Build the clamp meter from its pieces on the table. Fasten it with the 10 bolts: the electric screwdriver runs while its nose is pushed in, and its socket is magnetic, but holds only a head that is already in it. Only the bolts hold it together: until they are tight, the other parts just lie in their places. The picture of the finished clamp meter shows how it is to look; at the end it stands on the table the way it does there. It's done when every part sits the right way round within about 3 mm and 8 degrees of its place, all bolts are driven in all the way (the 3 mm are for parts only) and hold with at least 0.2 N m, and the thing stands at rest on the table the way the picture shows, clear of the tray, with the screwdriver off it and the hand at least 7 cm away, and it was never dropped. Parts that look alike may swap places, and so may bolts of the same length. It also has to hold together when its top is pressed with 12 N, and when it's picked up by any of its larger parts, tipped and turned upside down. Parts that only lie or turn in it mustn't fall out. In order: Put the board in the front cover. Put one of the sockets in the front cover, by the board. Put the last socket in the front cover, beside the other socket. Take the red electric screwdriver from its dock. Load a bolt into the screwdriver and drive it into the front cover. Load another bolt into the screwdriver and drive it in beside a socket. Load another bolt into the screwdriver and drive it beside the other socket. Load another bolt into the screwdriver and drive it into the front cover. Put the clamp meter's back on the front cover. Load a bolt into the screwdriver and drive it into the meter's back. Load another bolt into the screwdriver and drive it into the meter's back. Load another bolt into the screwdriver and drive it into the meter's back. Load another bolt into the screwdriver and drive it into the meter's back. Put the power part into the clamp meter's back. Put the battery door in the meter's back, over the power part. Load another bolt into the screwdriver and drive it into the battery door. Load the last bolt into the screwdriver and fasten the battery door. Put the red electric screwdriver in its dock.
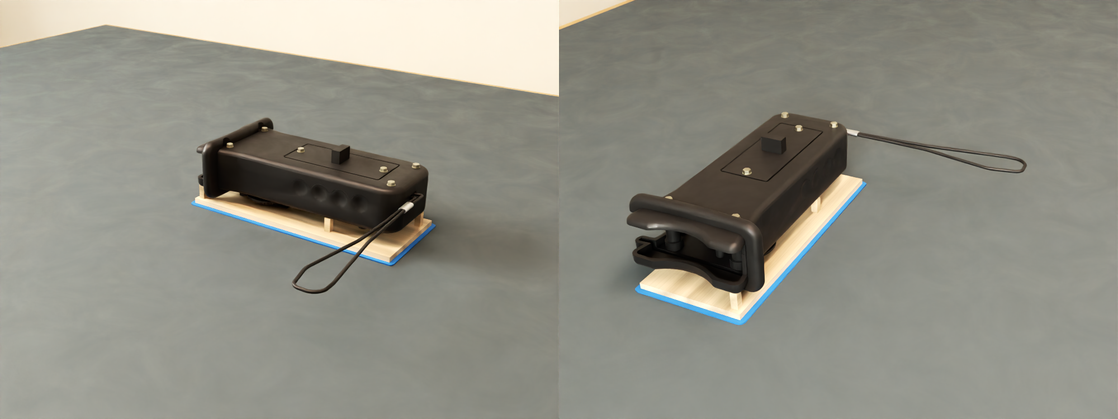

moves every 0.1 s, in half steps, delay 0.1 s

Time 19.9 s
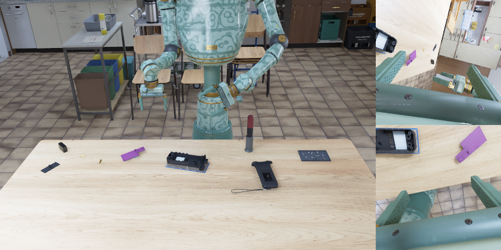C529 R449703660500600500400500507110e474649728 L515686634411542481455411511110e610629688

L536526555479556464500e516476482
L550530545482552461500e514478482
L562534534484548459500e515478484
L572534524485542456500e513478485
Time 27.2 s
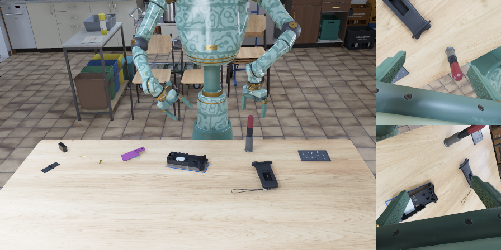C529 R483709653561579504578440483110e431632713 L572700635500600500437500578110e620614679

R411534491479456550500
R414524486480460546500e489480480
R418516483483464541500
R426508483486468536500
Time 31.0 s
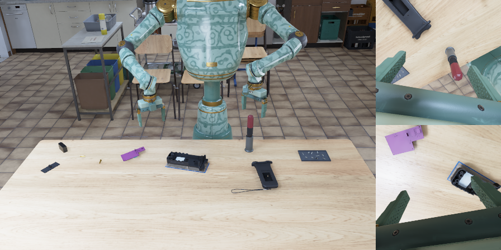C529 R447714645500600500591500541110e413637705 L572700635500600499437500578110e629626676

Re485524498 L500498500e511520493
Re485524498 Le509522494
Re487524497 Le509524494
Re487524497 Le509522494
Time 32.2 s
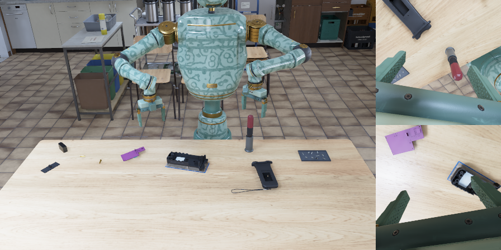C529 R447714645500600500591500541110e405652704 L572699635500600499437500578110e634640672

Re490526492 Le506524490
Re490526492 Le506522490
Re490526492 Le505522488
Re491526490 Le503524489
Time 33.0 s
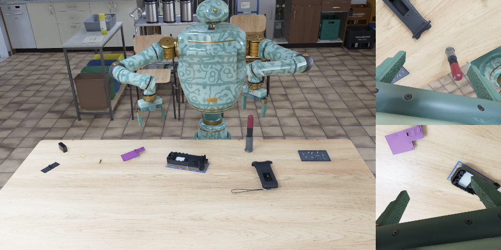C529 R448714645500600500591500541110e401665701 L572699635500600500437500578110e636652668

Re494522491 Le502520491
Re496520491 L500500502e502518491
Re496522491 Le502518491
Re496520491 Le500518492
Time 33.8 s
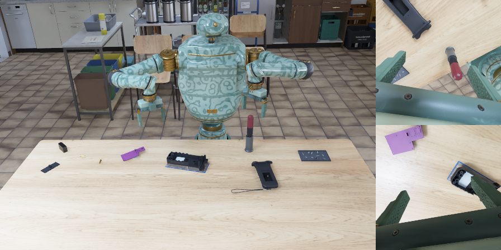C529 R447714645500600500591499541110e399673698 L572699635500600500437500578110e637659664

L500502502
Re498516492 Le500514492
hold
Re498514492 Le499512494
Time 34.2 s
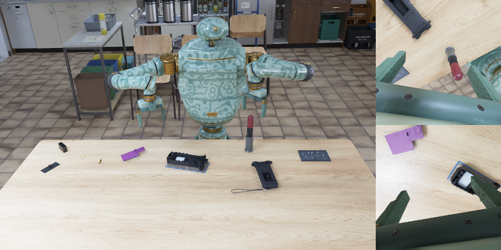C529 R448715645500600500591499541110e398676696 L572700635500600500437500578110e637661663

hold
hold
Re499508496 L500500500
hold
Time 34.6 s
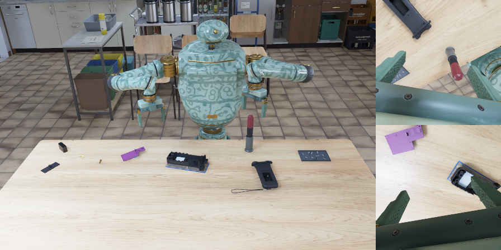C529 R448714645500600500591500541110e398678696 L572700635500600499437500578110e637663662

R500502500
hold
hold
hold
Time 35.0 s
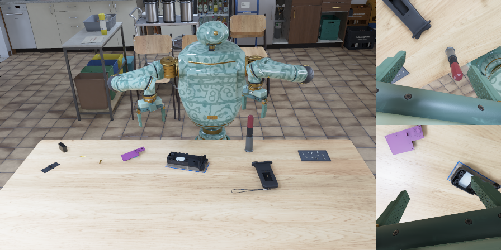C529 R447715645500600500591500541110e398678695 L572700635500600500437500578110e637663662

R500500500
hold
hold
hold
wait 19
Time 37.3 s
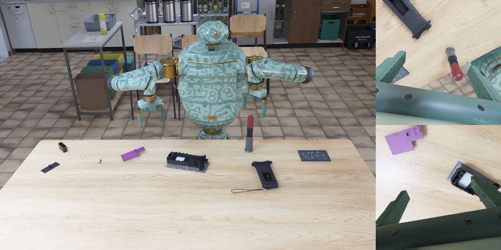C529 R447715645500600500591499541110e398678695 L572700635500600500437500578110e637663662

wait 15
B500499500
B500491500
B501478500
B502467500
B503458499
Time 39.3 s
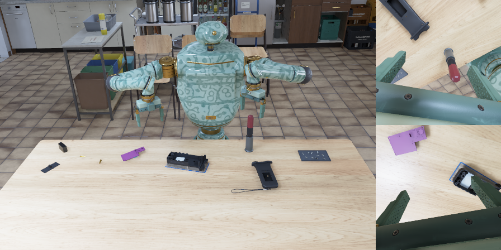C529 R441714645500600500591500541110e389678695 L566700635500600500437500578110e628663662

B503453499
B502454500
B502460500
B502469500
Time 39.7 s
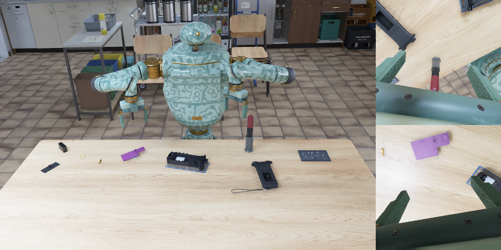C529 R423715646501600501591499541110e374678696 L548700635500600500437500578110e612663662

B501482500
L504500501
hold
hold
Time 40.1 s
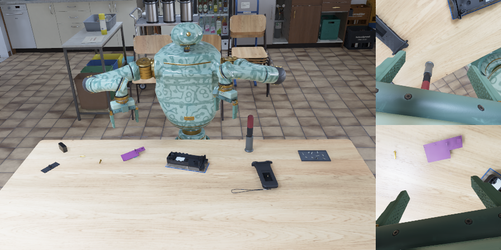C529 R414715646501600500591499541110e365678696 L539700635500600500437500578110e603663662

hold
hold
hold
hold
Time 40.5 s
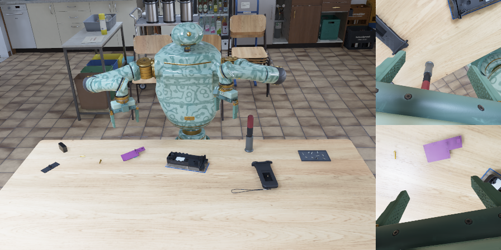C529 R414715646500600500591499541110e365678696 L539700635500600500437500578110e603663662

hold
hold
hold
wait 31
R500500502500500500460
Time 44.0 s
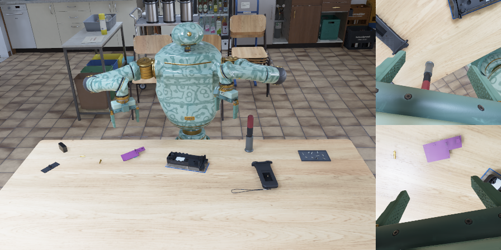C529 R415715646500600500591499541110e365678696 L539700635500600500437500578110e604663662

R501504504500500500460
R501510506500500500460
R499530515501500498460
R499554523503500495460
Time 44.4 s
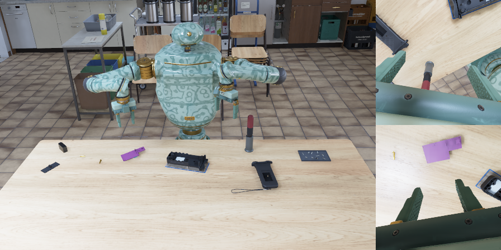C529 R415718647501600501591499541030e365680698 L539700635500600500437500578110e604663662

R505574530502500493500
R512588538502500493500
R514592540502500491500
R511594536504500491500
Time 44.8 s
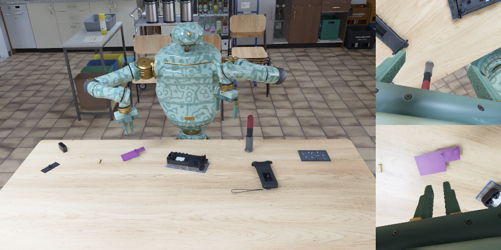C529 R417737655506600503591493541018e363687705 L539700635500600500437500578110e604663662

R508588533504500493500
R504574526502500493500
R500552518
R499528513500500498500
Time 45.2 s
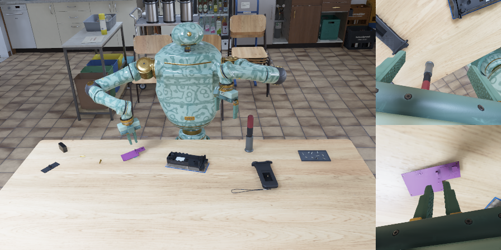C529 R418754660511599506591487541018e362692710 L539700635500600500437500578110e604663662

R499510506
hold
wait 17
R500500500
R500506500
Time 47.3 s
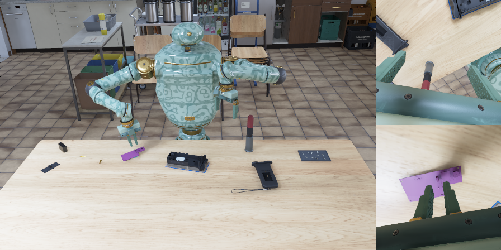C529 R418755661511599506590487541018e362693711 L539700635500600500437500578110e604663662

R499512502
R499524504
R499534506502502500500
R501534506
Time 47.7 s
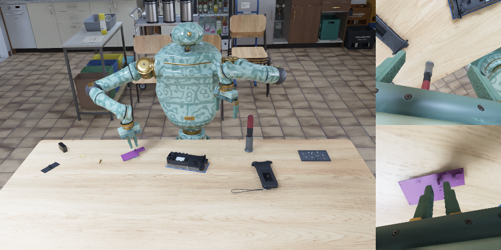C529 R418761662512599506591487540018e363694711 L539700635500600500437500578110e604663662

R501526504
R501516504
R500508502
hold
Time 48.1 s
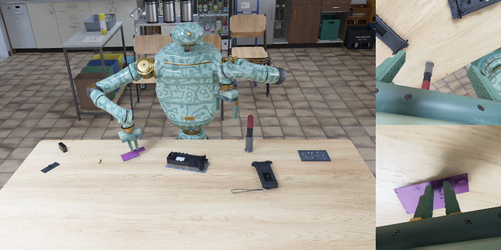C529 R418765662512599506591487540018e363696711 L539700635500600500437500578110e604663662

hold
R500498502500500500481
hold
R500500500
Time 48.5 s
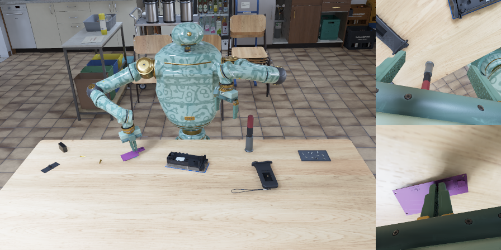C529 R418765662512599506591487540003e363696711 L539700635500600500437500578110e604663662

hold
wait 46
R500498500
R500494500
R500486500
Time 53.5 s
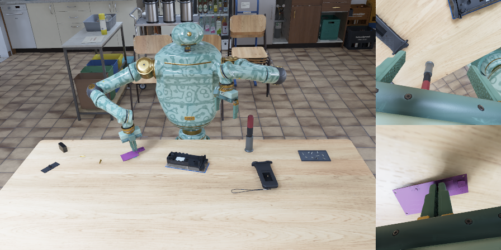C529 R418765662512599507591487540003e363696711 L539700635500600500437500578110e604663662

R503470497
R511456493498504500500
R528452487500510502500
R551454481501516504500
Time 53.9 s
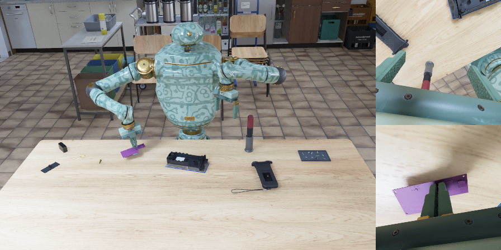C529 R421756660512599506592487536003e363695709 L539700635500600500437500578110e604663662

R572462476501520504500
R587466470501524506500
R597472466499526506500
R600476463499526504500
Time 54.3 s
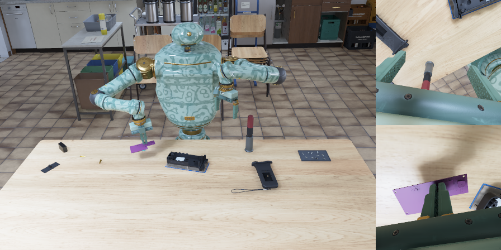C529 R439749654508600505598491519003e374701691 L539700635500600500437500578110e604663662

R600484463499526504500e579510412
R598490463499526504500e580490416
R598490462499526504500e582482422
R598490462497526503500e586480431
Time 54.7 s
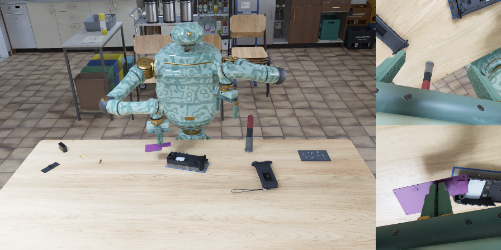C529 R461746645505600504600495499003e392700672 L539700635500600500437500578110e604663662

R596498464497526503500e588480441
R595506466499526502500e591482453
R591512469499524502500e591486461
R584516473497522503500
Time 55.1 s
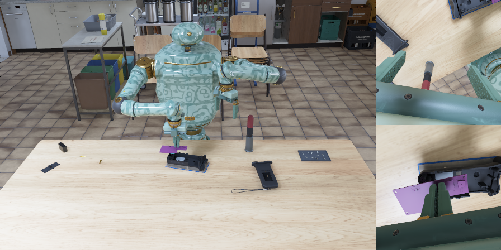C529 R480747638502600502598498482003e408696662 L539700635500600500437500578110e604663662

R565518480496518501500e566498484
R544516487498512500500
R521512493498508499500e521496495
R508508498
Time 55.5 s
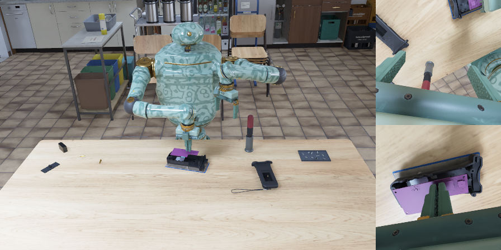C529 R493751634501600500595500469003e424695658 L539700635500600500437500578110e604663662

hold
hold
R498500500
hold
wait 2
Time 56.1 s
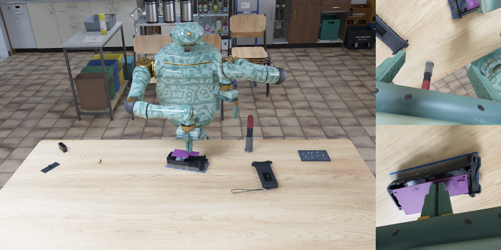C529 R493751633501600500595499469003e424695658 L539700635500600500437500578110e604663662

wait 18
R500500502500500502500
R500502502
R500504502
R500508502
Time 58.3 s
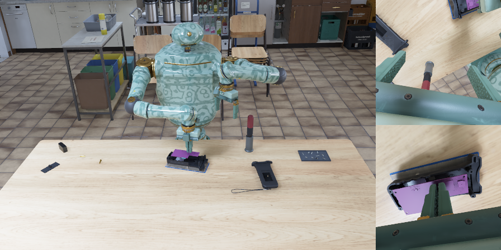C529 R493752633500600500595500469003e424695658 L539700635500600500437500578110e604663662

R500510500
R500510500
R500510500
R500510502
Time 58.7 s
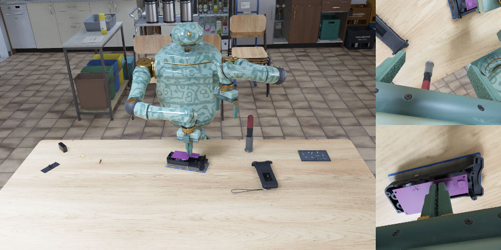C529 R493754633500600500595500469003e425697658 L539700635500600500437500578110e604663662

R500510502
R500510500
R500510500
R500510500
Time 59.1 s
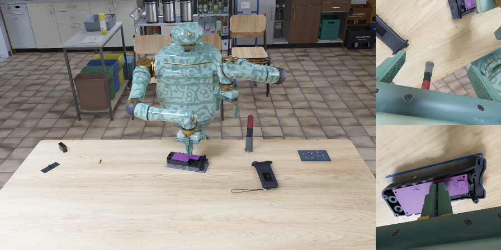C529 R493757633500600500595500469003e425698658 L539700635500600500437500578110e604663662

R500510502
R500510502
R500510500
R500508500
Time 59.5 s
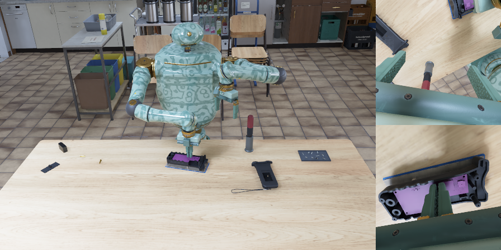C529 R493760633500600500595500469003e425699659 L539700635500600500437500578110e604663662

R498508500
R499506502
R500498500
R498498500
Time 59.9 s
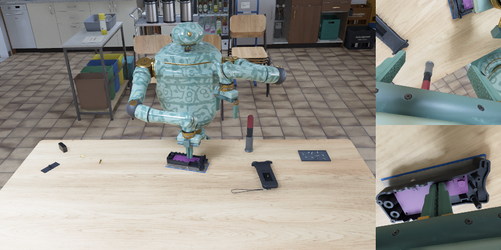C529 R493760633500600500595500469003e425700659 L539700635500600500437500578110e604663662

hold
hold
R500498502
hold
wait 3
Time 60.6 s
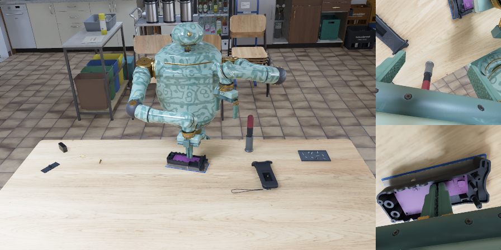C529 R493760633500600500595500469003e425700659 L539700635500600500437500578110e604663662

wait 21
R500500502
hold
R500500502
hold
R501500504
hold
hold
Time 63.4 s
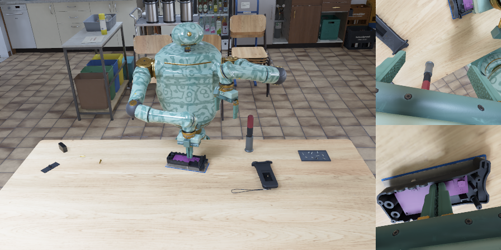C529 R493760634500600500595500469003e425700659 L539700635500600500437500578110e604663662

R500502502
R500506502
hold
R500498500
hold
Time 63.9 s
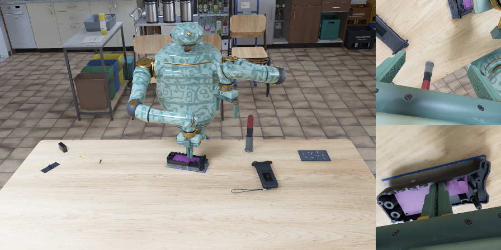C529 R493760634500600500595500469003e425700659 L539700635500600500437500578110e604663662

hold
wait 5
R499500502
hold
R500502502
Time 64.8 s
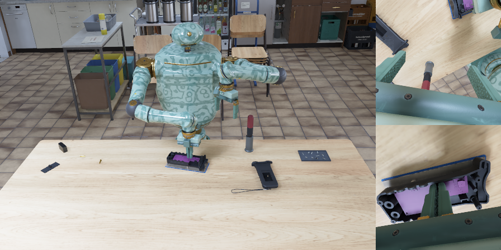C529 R493760634501600500595500469003e425700659 L539700635500600500437500578110e604663662

R500504502
hold
hold
R500502502
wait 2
R500502500
R498504500
R499502502
R497502505
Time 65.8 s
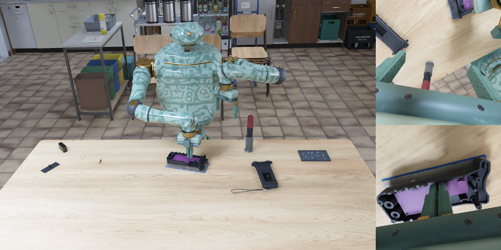C529 R493760633500600500595500469003e425700659 L539700635500600500437500578110e604663662

R499504504
R501504504
R501502506
R503502505
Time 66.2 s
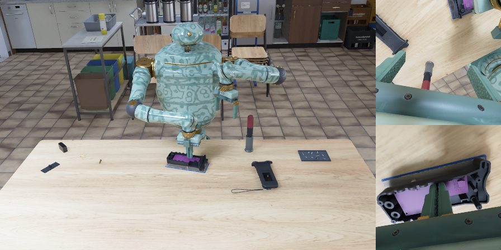C529 R493760634500600500595500469003e425700659 L539700635500600500437500578110e604663662

R503504503
R505502503
R504502501
hold
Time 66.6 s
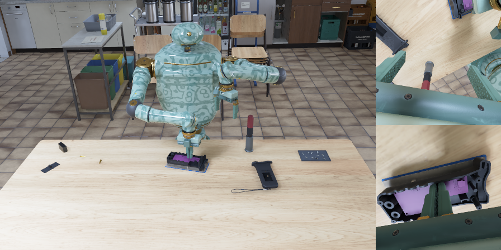C529 R493760634500600500595500469003e426700659 L539700635500600500437500578110e604663662

R502504500
R500502498
hold
R497502497
